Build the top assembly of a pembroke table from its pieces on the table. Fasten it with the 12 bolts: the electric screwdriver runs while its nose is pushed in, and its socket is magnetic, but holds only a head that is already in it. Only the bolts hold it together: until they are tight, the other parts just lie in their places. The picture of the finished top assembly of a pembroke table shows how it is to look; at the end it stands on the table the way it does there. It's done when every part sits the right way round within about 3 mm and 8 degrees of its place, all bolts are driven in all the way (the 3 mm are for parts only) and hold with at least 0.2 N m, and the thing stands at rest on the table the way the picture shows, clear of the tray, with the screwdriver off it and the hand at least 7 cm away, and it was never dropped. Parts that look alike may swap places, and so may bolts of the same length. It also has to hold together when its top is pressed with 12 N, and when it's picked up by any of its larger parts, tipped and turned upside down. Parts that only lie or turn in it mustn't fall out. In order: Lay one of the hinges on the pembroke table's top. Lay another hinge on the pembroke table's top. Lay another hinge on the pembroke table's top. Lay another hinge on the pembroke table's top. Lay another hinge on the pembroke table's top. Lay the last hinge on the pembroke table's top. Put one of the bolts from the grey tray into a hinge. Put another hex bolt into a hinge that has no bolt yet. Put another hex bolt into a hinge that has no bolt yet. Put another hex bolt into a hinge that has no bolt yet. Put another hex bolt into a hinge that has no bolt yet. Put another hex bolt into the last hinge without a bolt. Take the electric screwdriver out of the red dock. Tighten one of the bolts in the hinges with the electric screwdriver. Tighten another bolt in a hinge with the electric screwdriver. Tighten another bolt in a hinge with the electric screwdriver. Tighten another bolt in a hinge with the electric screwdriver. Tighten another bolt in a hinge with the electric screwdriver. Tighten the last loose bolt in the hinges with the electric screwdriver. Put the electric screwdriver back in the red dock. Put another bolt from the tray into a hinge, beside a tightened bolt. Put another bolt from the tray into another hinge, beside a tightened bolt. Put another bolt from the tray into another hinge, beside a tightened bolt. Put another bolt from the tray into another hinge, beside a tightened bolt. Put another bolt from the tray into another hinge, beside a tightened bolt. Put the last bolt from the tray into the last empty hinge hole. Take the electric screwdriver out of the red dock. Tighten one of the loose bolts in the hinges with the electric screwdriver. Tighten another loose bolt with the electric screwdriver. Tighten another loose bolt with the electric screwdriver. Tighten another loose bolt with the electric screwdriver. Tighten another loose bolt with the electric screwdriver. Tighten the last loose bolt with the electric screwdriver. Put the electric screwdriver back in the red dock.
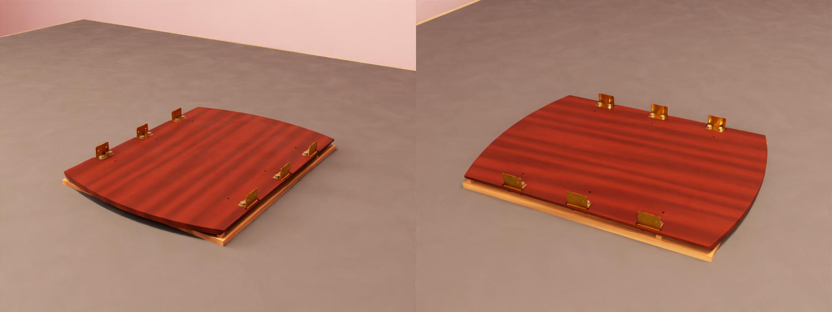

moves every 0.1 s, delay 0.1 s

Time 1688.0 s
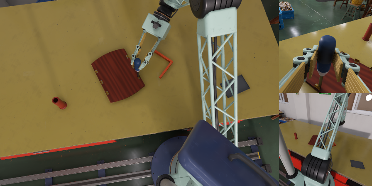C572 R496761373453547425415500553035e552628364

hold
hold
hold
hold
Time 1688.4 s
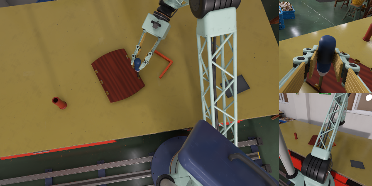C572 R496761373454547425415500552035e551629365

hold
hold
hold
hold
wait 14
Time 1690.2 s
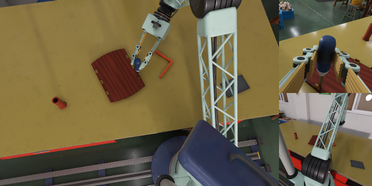C572 R496761373453547425415500553035e552628365

hold
hold
hold
hold
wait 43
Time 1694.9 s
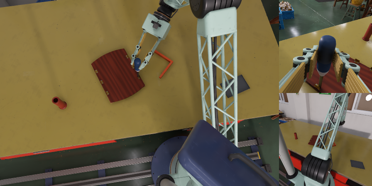C572 R496761373453547425415500553035e552628365

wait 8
R498501499
R496498497
R491498495502500498500
R487499492503500496500
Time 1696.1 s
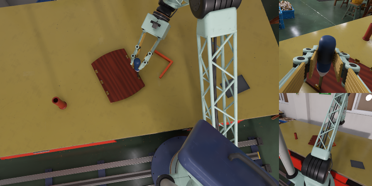C572 R496760373454548426415501553035e551628364

R483501490504500493500
R481503489506500491500
R479504488507501489500
R480504489507501489500
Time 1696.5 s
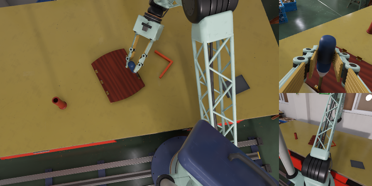C572 R487761369464561430416511553035e542620353

R482505491506501490500
R485505493505501492500
R489504495504501494500
R493502496504501496500
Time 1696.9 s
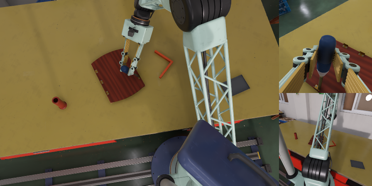C572 R481762366473571435418519554035e536616347

R497501498502500498500
R499499500501500499500
R500498501
R500496501
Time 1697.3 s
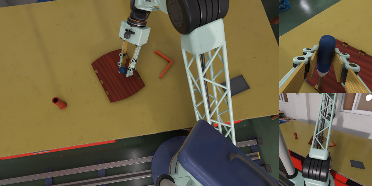C572 R480763365475573437419520555035e534614344

R500494500
R500492500
R498488499
R497483498
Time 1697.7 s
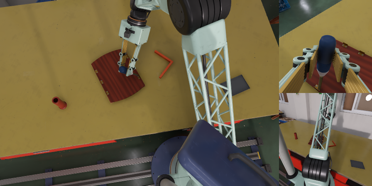C572 R480760365475574437419520555035e534613343

R491482496499499501500
R484486493499498502500
R473488489497496503500
R464485485496496504500
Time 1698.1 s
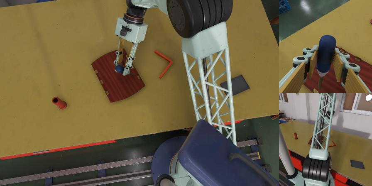C572 R475754363475573436418519554035e533610339

R457483484496496504500
R455481483496496505500
R454482483495496506500
R454482483495496506500
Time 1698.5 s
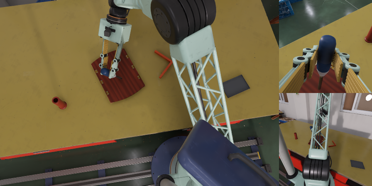C572 R457747356477569431413517546035e524612336

R453483483495496506500
R453483483495496506500
R453484483495496507500
R455485484495497507500
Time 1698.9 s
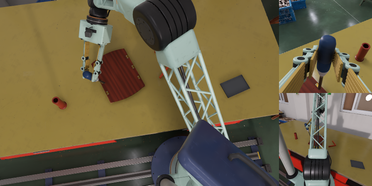C572 R438740349478564426409514538035e513616334

R455485484495497506500
R454484484495497506500
R453485484495496506500
R454485484495496506500
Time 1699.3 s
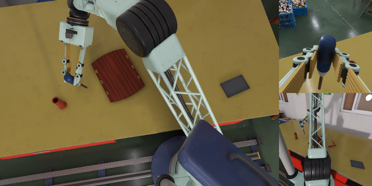C572 R418733342479558421405509531035e503621333

R455486485494497506500
R455486486494497506500
R456487487495497506500
R459490488495497506500
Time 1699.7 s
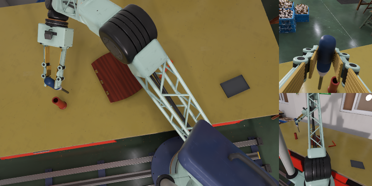C572 R399727336482552416403505524035e491629332

R468499490496498505500
R479511494496500504500
R489522496497501503500
R497532499
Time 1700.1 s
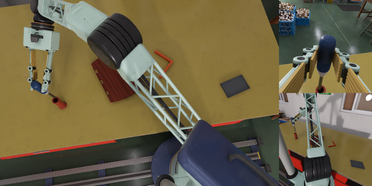C572 R387729332483547414402500519035e481638332

R500538500
R500541501
R499541501
R498540500
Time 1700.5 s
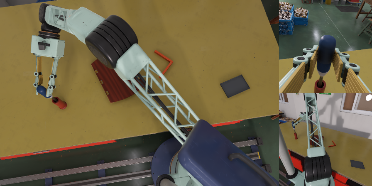C572 R387745332482546413402500520035e478645336

R499536500
R500531500
R501521500
R501510500
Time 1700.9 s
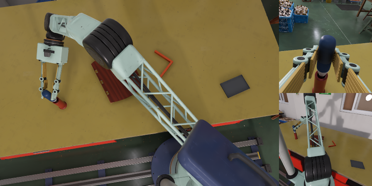C572 R386760332482546413402500520035e474653339

R501503500
hold
hold
hold
R500499500
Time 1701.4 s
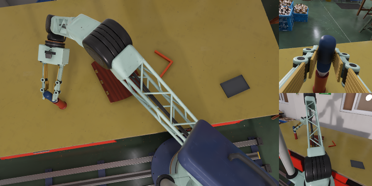C572 R387761332482547414402500520035e473654339

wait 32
R500501501
R501502501
R501502501
hold
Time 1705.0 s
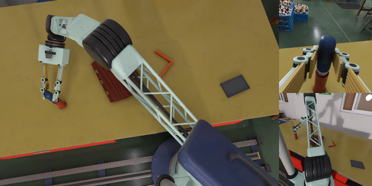C572 R387762332482546413402500520035e473654340

hold
hold
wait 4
R500500500500500500526
hold
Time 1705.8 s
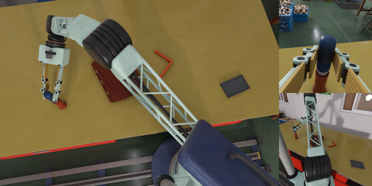C572 R387762332482546413402500520035e473654340

hold
hold
hold
hold
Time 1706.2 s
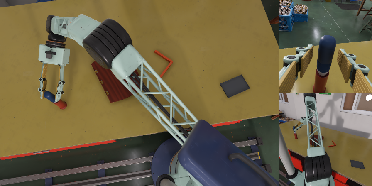C572 R387762332482546413402500520061e473654340

R500500501
hold
R501497504
R502493508
R503487514
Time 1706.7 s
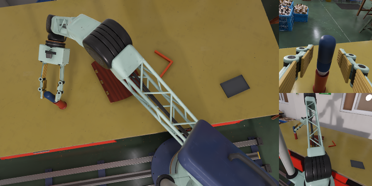C572 R387762332482546413402500520062e473655340

R504482520
R506479523
R506478524
R505479523
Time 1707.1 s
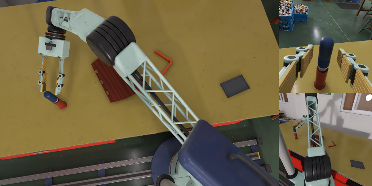C572 R389755340482547414402500520062e476654343

R504482520
R503487513
R501493507
R500498503
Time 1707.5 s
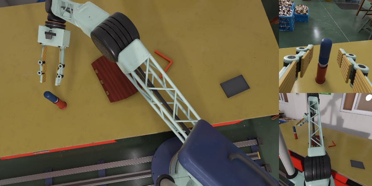C572 R391747348482547414402500520062e479654346

hold
hold
hold
hold
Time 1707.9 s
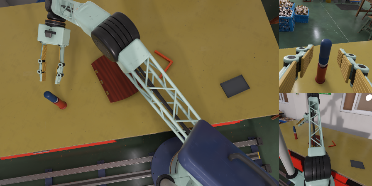C572 R391747349482547413402500520062e479654346

hold
hold
hold
hold
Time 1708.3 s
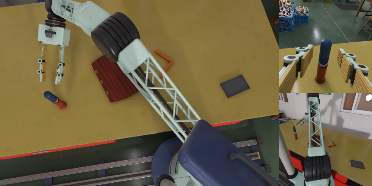C572 R391747349482547413402500520062e479655346

hold
hold
hold
hold
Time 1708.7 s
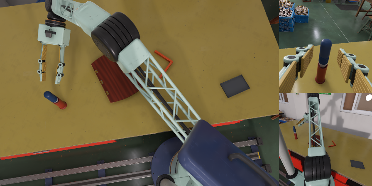C572 R391747349482546413402500520062e479655346

done
